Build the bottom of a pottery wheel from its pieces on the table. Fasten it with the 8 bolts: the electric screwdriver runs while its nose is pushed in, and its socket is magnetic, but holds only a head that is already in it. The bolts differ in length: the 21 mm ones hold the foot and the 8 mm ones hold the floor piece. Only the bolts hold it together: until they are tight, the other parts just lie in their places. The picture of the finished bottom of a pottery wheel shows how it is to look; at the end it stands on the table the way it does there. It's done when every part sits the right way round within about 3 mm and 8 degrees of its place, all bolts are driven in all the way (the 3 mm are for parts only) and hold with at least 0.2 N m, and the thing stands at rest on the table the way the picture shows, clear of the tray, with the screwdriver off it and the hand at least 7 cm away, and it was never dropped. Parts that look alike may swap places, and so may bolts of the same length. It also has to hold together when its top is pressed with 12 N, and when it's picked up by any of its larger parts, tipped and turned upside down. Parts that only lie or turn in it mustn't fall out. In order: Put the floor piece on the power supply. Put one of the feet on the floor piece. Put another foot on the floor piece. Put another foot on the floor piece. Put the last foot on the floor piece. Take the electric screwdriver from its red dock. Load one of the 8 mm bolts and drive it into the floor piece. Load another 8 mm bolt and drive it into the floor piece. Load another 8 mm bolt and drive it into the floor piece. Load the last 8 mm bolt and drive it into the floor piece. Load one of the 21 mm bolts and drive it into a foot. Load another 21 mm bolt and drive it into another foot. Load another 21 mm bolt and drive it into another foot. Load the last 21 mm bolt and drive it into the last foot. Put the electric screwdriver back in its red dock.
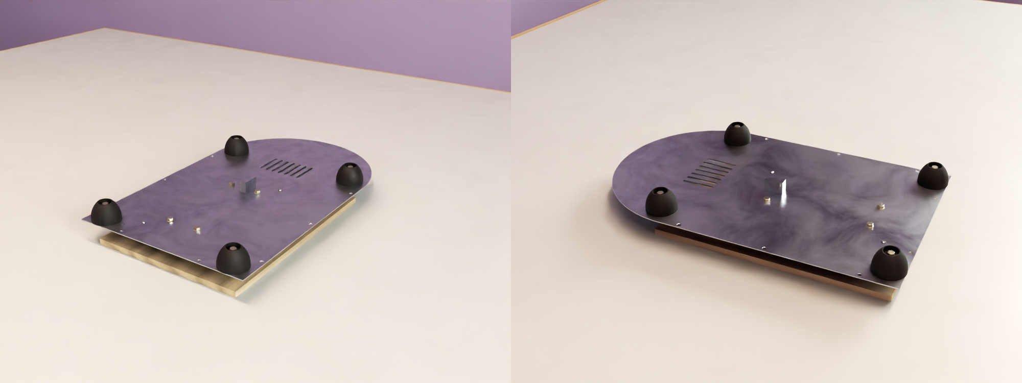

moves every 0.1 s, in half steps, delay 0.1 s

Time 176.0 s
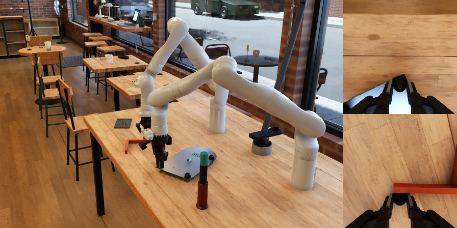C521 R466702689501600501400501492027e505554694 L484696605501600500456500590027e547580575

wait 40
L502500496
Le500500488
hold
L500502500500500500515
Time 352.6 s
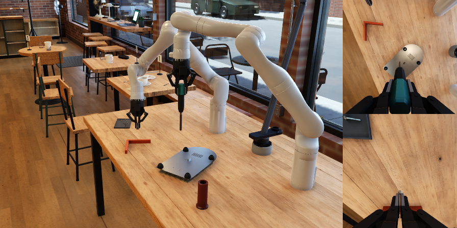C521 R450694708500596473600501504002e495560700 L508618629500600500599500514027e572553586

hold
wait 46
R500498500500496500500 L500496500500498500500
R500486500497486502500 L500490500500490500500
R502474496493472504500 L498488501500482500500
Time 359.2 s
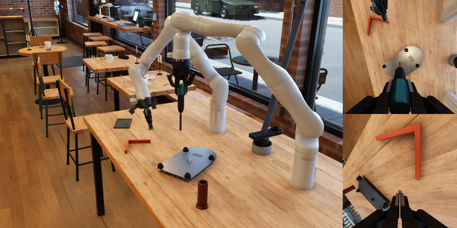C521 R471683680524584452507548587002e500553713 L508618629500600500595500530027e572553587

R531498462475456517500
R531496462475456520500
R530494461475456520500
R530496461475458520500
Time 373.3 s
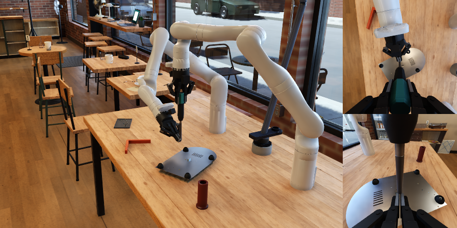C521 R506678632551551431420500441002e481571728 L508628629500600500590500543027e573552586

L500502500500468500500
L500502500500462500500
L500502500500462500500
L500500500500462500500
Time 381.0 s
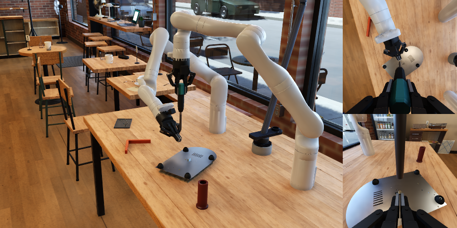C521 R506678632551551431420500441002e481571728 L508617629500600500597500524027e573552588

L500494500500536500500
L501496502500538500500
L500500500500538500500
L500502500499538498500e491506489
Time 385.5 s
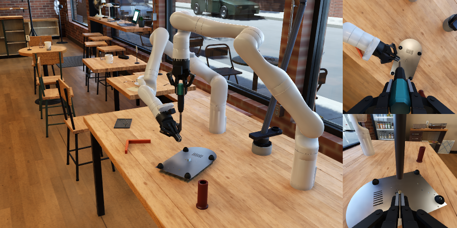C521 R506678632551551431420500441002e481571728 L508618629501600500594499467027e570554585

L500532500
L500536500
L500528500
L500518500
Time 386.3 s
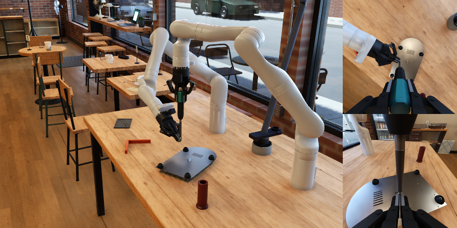C521 R506678632551551431420500441002e481571728 L508627629501600500594499467027e570554583

hold
L503502501
hold
L500500500
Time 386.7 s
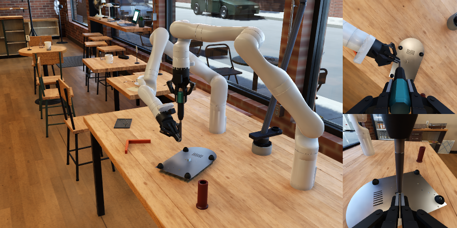C521 R506678632551551431420500441002e481571728 L508628629501600500594499467027e570554583

hold
L499500498
L500502500
L500502500
L500502500
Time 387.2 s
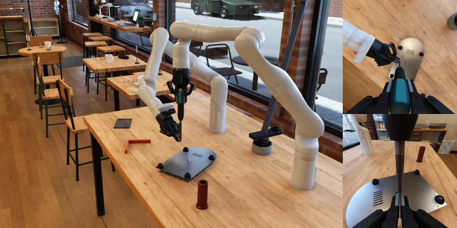C521 R506678632551551431420500441002e481571728 L508628629501600500594499467027e570554583

hold
hold
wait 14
L500500500500488500500
L500500500500472500500
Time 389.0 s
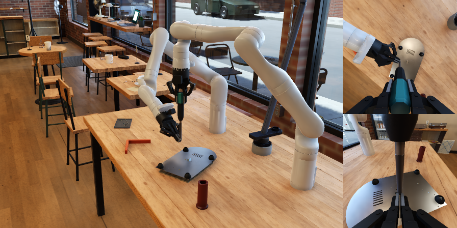C521 R506678632551551431420500441002e481571728 L508628629501600500595499468027e570554583

L500498500500462500500
L500498500500460500500
L500496500500460500500
L500498500500462500500
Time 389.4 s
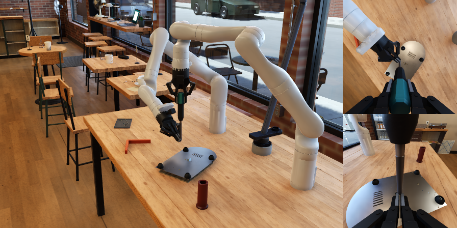C521 R506678631551551431420500441002e481571728 L508628629501600500600499491027e571553584

L500498500500462500500
L500498500500462500500
L500498500500462500500
L500498500500462500500
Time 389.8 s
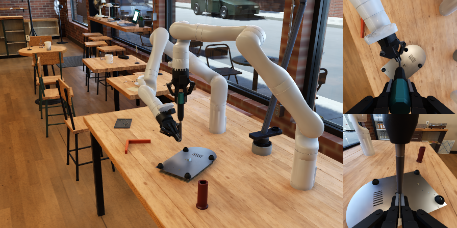C521 R506678632551551431420500441002e481571728 L508628629501600500597499524027e572553585

L500498500500474500500
hold
hold
hold
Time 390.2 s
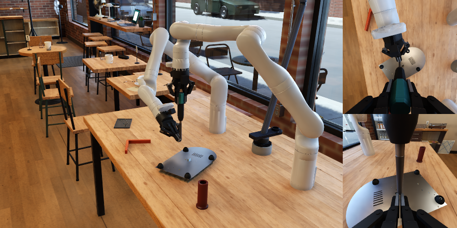C521 R506678632551551431420500441002e481571728 L508628629501600500593499538027e573552586

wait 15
R500500500500500500514
R500500500500500500512
hold
hold
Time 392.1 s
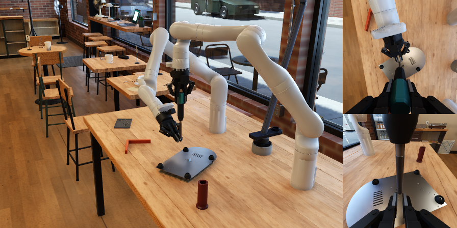C521 R506678632551551431420500441022e481571728 L508628629501600500593499538027e573552586

hold
R491500512502500499500
R479500527503502498500
R466500540511510491500
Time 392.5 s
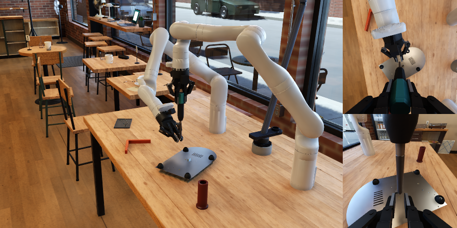C521 R506678632552551431420501440018e481571728 L508628629501600500593499538027e573552586

R465500547522516482490
R456502555529522475500
R451502561534528472500
R445504564536530471500
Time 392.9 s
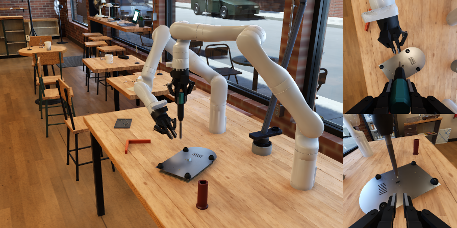C521 R498678642550554433415518451005e484567730 L508628629501600500593499538027e573552586

R444504562536530471500 L502498499
R444506562534532472500 L513502490
R444504562535532474500e508490483 L526504477
R445506564535532474500 L539512464
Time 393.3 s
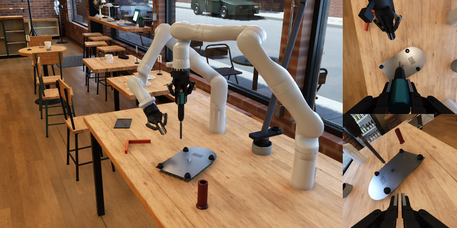C521 R486679656547561436413546480006e487564729 L509629629501600500593499538027e573552586

R447504563534534475500 L547518457
R450504568534534475500 L544530461
R453504569534536475500 L535538469
R455506572533536477500 L523544481
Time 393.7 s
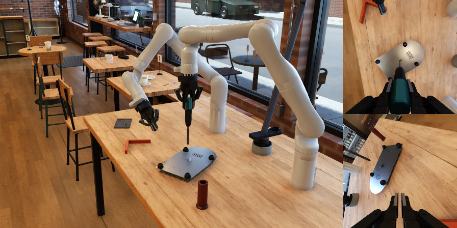C521 R475680671544568441424563515006e488563727 L517633620500600501593500538027e583545578

R458506573533536477500 L510540489
R458504573531538478500 L502534496
R460506572531540478500 L500528500
R459506575531540478500 L500516500
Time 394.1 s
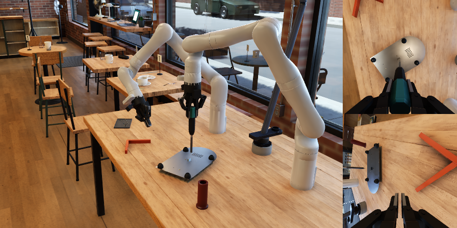C521 R466680686541574446444567549006e488563726 L520642618501600500593499538027e584544576

R461504573530540479500
R460504572531540481500e489512493
R460504572529542482500
R460504572529542482500
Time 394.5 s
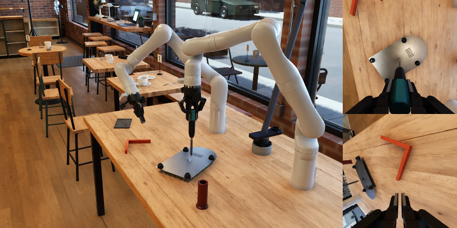C521 R457681702537579452474559576006e486565726 L520644618501600500593499538027e583544576

R460504576529544482500
R461506573527544483500
R461506573527544486500
R459504575527544486500
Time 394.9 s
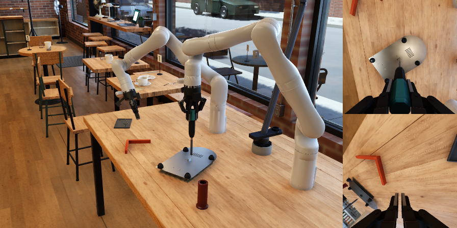C521 R449682718533584457508543590006e482569727 L520644618501600500593499538027e583544576

R460504572527546486500e479528501
R459504575525546487500
R461506573524546490500
R461512573524546490500
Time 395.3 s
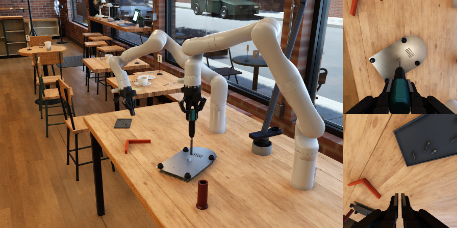C521 R440683734528589463542523588006e478575729 L520644618501600500593499538027e583544576

R464518567523546491500
R471526553519540493500
R479532539516532495500
R488534519510520496500
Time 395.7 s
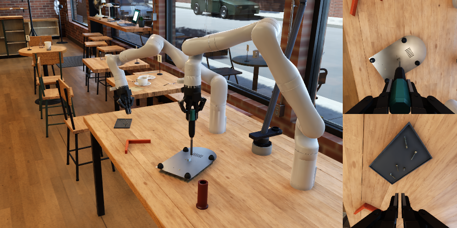C521 R433686748524592470570505571006e474582732 L520644618501600500593499538027e583544576

R495532508506510499500
R498518501
hold
R500500500
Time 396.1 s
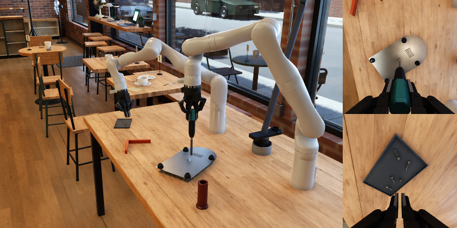C521 R431693751523593472577501564006e472586732 L520644618501600500593499538027e583544576

hold
hold
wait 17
L500500500
L500510500
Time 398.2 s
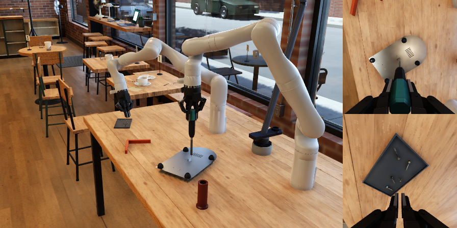C521 R431693751522593472577501564006e472586732 L520644618501600500593499538027e583544576

L500518500
L500520500
L498514501
L500512500
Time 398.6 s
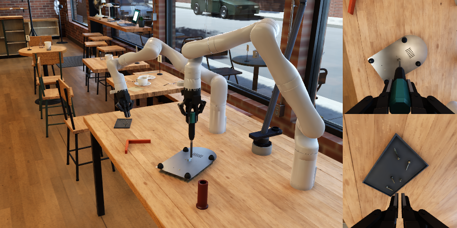C521 R431693751522593472577501564006e472586732 L520648618501600500593499538027e582545577

L500510500
L500506500
L500504500
L500502500
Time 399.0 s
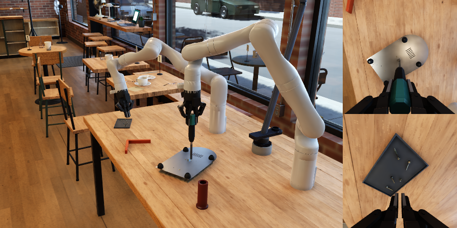C521 R431693751522593472577501564006e472586732 L520650618501600500593499538027e582545577

hold
L500500500
hold
L500500500
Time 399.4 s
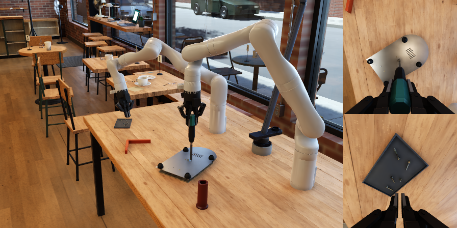C521 R431693751522593472577501564006e472586732 L520651618501600500593499538027e582546577

L500500500
L500502500
hold
L500502500
hold
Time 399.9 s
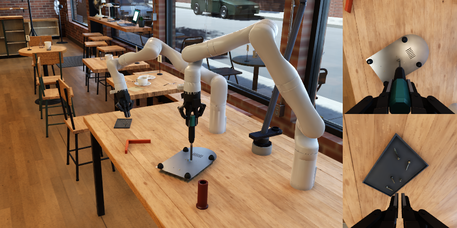C521 R431693751522593472577501564006e472586732 L520651618501600500593499538027e581546577

L500500500
hold
hold
hold
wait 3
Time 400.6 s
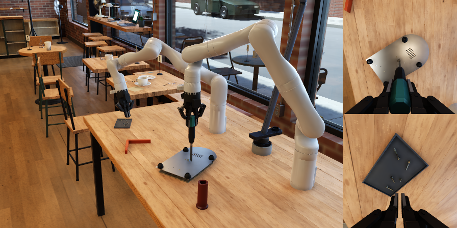C521 R431693751522593472577501564006e472586732 L520652618501600500593499538027e581546577

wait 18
R500504500 L500500500
R500520500 L500504500
R502534499 L500506500
R502538499 L500506500
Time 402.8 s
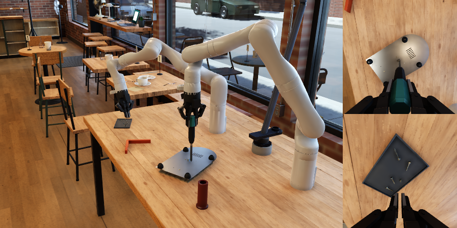C521 R431694751522593472577501564006e472586732 L520652618501600500593499538027e581546577

R500528500
R501520502 L500508500
R501512502 L500510500
R500508500 L502510499
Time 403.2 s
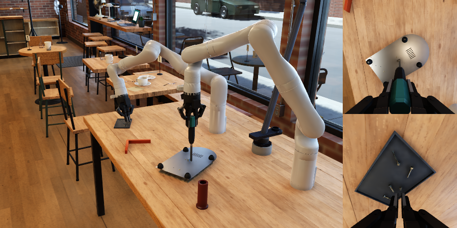C521 R432700751523593472577501564006e470589732 L520652618501600500593499538027e581546577

L502510499
R500504500 L502512499
R500504500 L500514500
R500504500 L500514500
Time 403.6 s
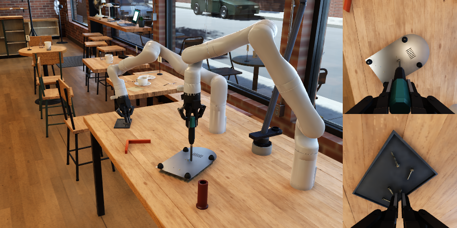C521 R432702751522593472577501564006e470590733 L520653618501600500593499538027e581546577

L502514499
R500502500
R500504500
R500504500
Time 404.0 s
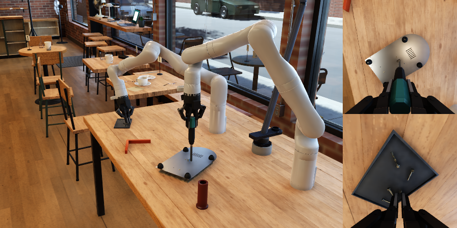C521 R432702751522593472577501564006e470590733 L520653618501600500593499538027e581546577

hold
R500504500
hold
hold
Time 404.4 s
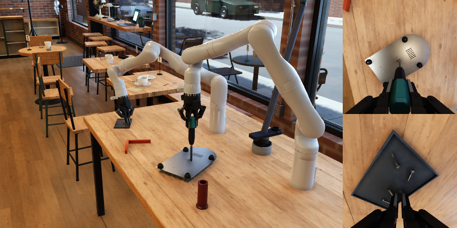C521 R432703751522593472577501564006e470590733 L520654618501600500593499538027e580546577

hold
hold
hold
hold
